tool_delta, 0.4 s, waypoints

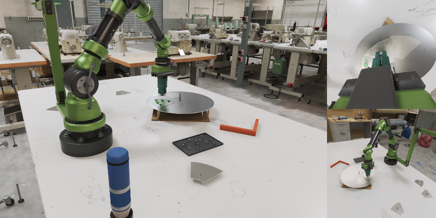R -3 315 1076, 0 100 0, 73 0 69, 7. Camera 401, 0 35 94, 100 -1 0

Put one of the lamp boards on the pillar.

R501499512500500500493
